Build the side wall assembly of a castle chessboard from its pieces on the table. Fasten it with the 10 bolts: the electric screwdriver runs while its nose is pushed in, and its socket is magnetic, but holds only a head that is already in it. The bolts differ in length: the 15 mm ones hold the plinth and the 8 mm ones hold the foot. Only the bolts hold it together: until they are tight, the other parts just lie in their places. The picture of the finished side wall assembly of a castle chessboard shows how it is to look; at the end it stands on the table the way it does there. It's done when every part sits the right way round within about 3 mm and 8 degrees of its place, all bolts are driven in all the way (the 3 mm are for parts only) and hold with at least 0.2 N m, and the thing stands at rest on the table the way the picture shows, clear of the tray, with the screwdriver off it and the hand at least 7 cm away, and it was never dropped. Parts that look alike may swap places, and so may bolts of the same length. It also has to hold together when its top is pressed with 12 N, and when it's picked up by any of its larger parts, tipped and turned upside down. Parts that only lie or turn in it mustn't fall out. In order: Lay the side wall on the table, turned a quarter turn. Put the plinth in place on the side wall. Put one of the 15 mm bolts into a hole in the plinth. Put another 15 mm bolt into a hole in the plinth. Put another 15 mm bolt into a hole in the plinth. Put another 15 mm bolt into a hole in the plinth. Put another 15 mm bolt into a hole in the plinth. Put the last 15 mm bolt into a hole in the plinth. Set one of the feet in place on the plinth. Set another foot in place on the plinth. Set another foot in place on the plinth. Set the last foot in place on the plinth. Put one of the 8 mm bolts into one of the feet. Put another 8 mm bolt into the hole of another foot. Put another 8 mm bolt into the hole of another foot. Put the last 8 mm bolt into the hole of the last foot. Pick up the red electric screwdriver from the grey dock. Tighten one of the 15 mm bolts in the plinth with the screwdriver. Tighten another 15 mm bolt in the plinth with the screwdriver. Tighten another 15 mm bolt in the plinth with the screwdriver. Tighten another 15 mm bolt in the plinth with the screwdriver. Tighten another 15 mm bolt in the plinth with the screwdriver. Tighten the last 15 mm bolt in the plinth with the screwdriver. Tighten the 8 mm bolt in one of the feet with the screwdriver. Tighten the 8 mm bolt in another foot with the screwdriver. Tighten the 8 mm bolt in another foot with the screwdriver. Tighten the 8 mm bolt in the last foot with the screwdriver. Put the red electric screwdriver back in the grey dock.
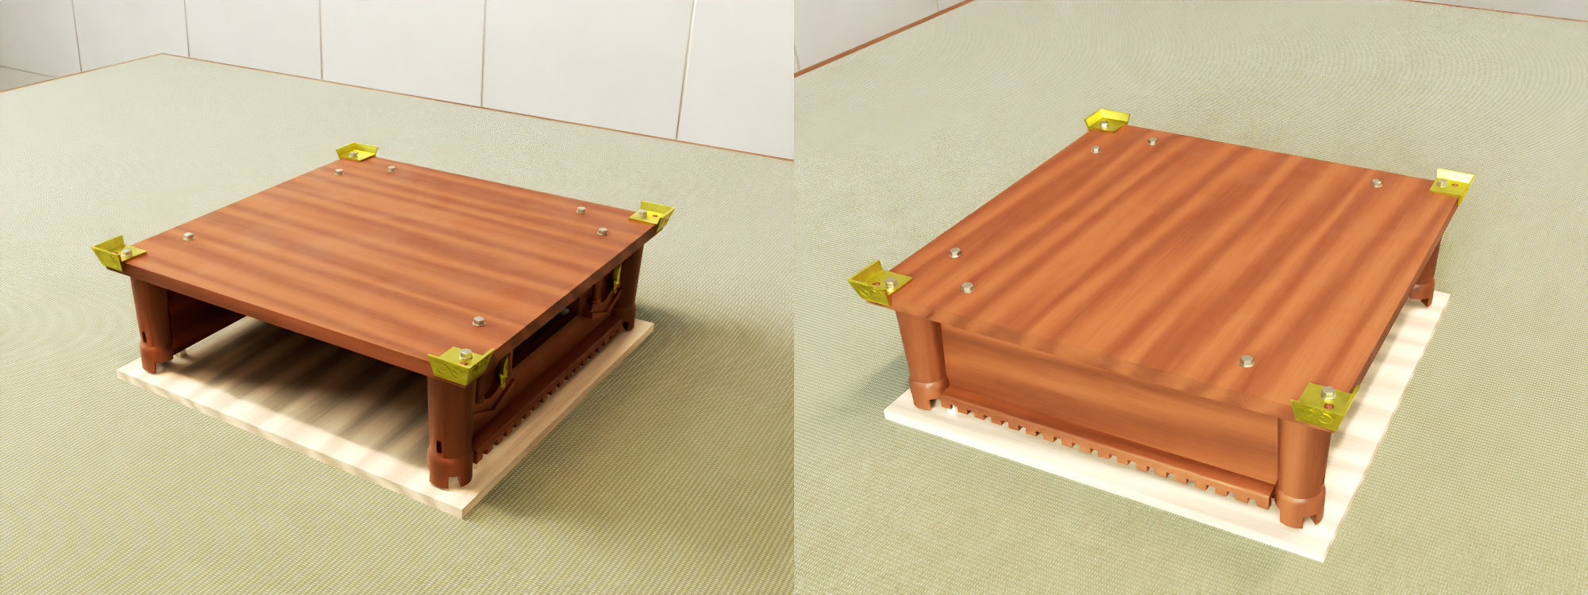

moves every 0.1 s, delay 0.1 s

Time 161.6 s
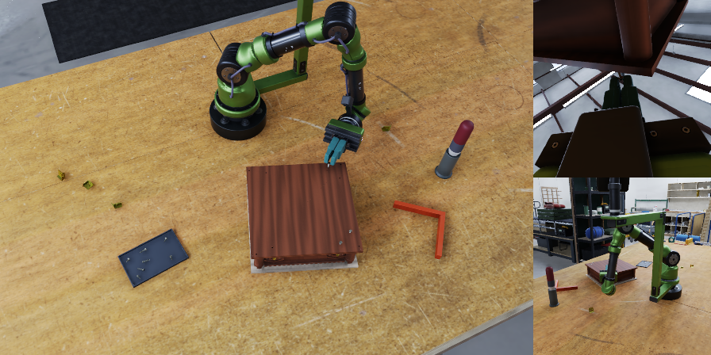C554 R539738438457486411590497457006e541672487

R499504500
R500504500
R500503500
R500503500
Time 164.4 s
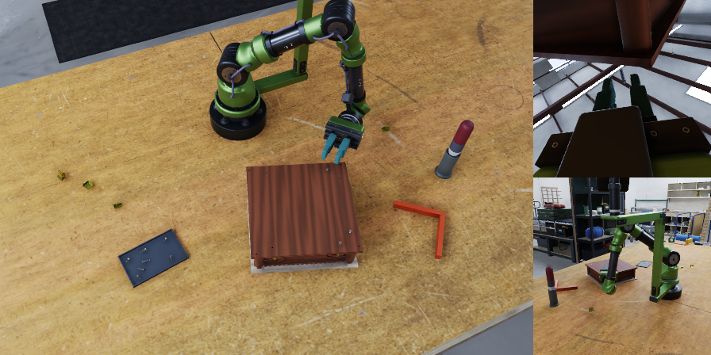C554 R540736439458486410591497458024e540670488

R501497501
hold
R500500500
hold
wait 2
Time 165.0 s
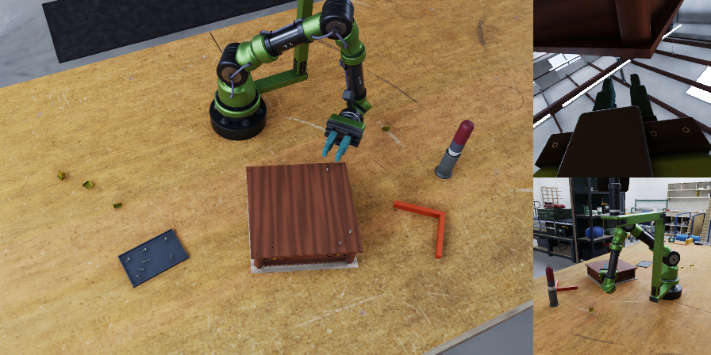C554 R540735440458486410591497458024e539669488

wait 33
R500500500500501499504
R498498500501502499500
R493496498502505499500
R485495496504510498500
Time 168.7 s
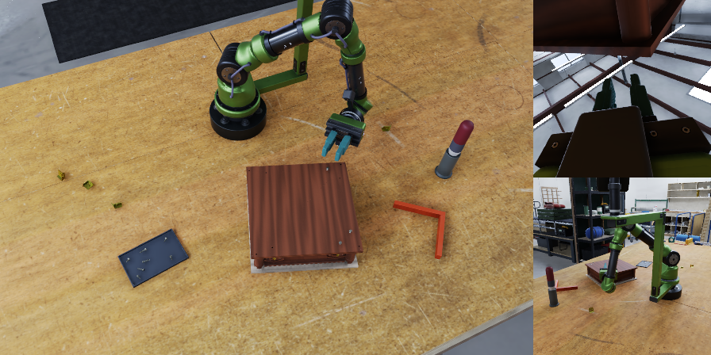C554 R539734440456488411590497456024e539669488

R477495493505516495497
R469497491507523493500
R463499490508528491500
R460502490508530489500
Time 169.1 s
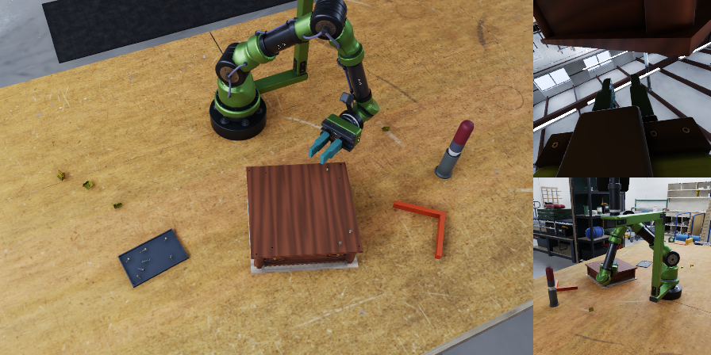C554 R528733436432499427573495432025e533664482

R460504490507531488500
R461505490506532487500e472493469
R463505491504532486500
R463506491502531486500
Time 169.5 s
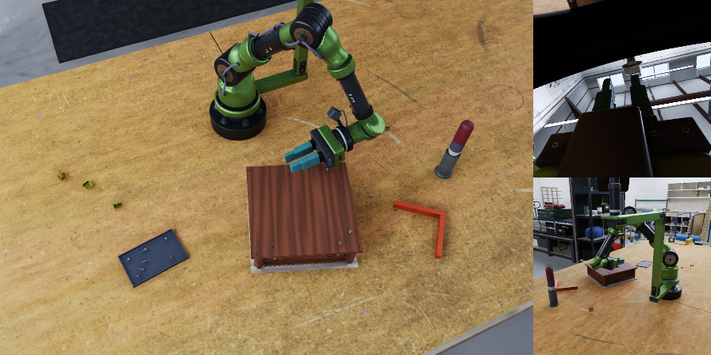C554 R511734431408520466533494406025e523660469

R463507490501531486500
R465508490499531486500
R467508490497531486500
R468508489496531487500
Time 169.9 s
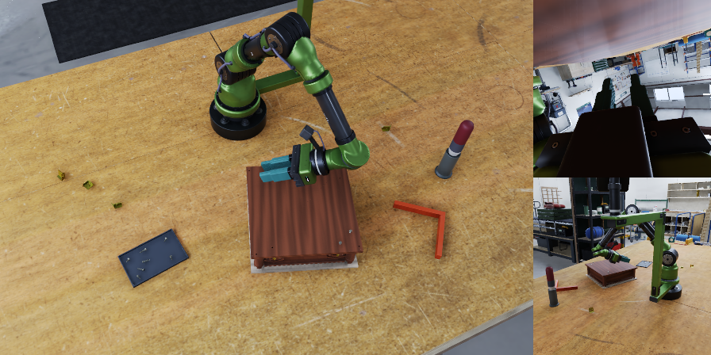C554 R495738427409541511485492402025e510658458

R468507488494531487500e466500483
R468507488492531488500
R469507488491531489500
R470508487490531490500
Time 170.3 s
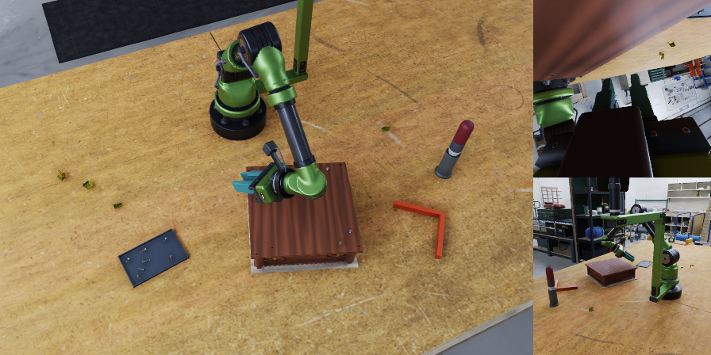C554 R481741422432559544440491421025e495658451

R470508486489530491500
R470509485488530493500
R469509483487531494500
R470510482486531496500
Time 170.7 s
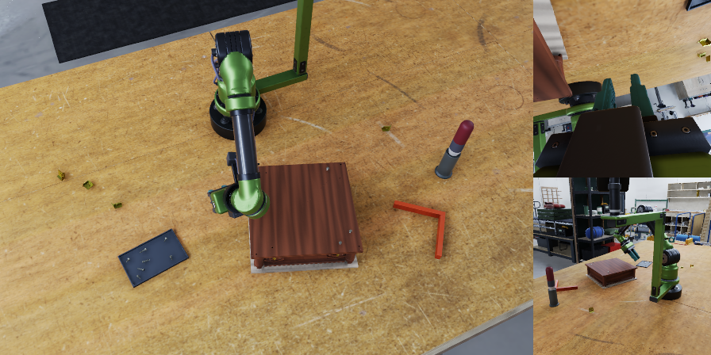C554 R468745415465574557410490458025e482659447

R470510481486531497500
R470510480486531499500
R468511479486531501500
R468511480486531502500
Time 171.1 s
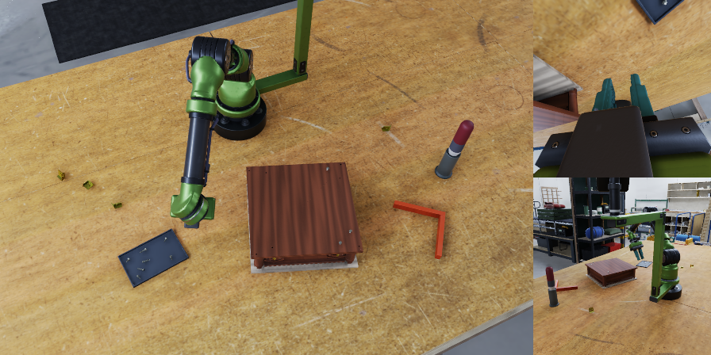C554 R455749406494587550401490507025e471661445

R467511480486531504500e477504502
R466513479486531506500
R466514479487530507500
R465515481489529508500
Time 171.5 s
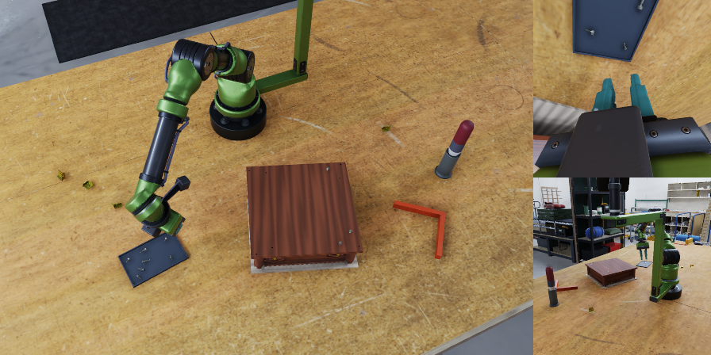C554 R441754397507595530416490553025e461664445

R468516483491527508500
R474516487493522507500
R482513490495515506500
R490509495497509504500
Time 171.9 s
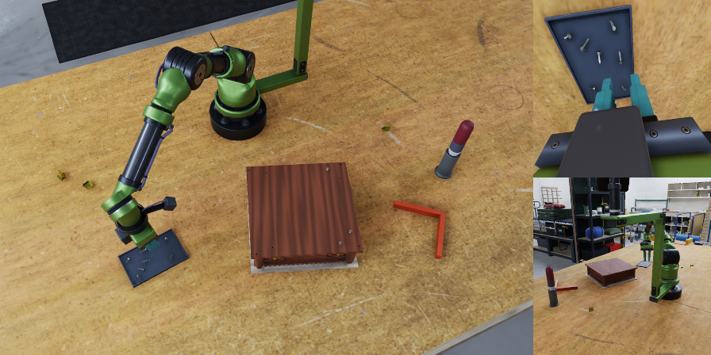C554 R428761390506599516442490581025e457668443

R496505498
R499502500499501500500
hold
hold
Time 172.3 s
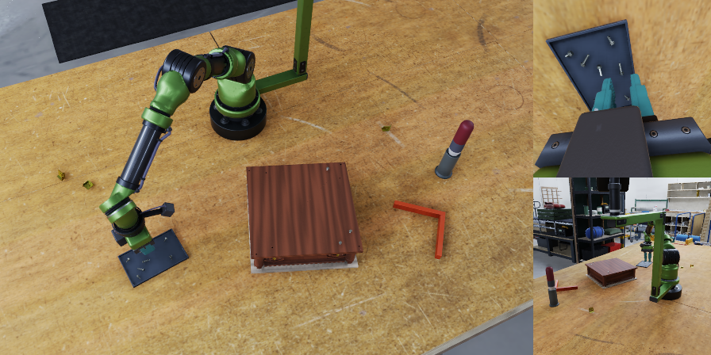C554 R426763389504599513447491584025e456669442

hold
R500500500
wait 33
R500500500500500500487
R500501500
R501502501
R502504502
R503506502
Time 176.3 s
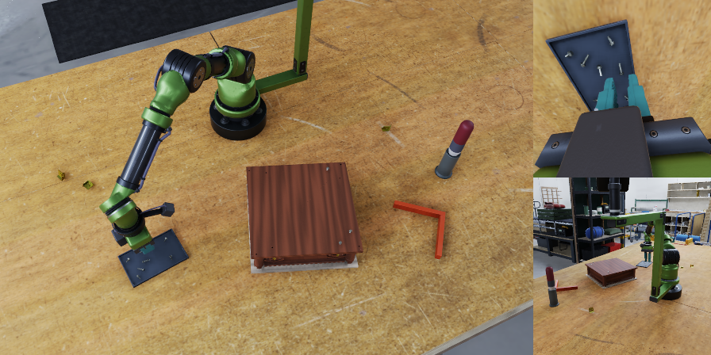C554 R426763390504599513447491584012e456669442

R502506502
R501506501
R501505501
R501504501
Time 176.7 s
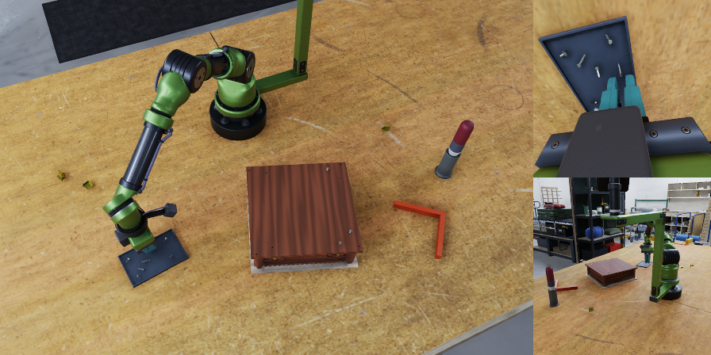C554 R427766390504599513447491584012e456669442

R500503500
R500503499
R499503499
R500503500
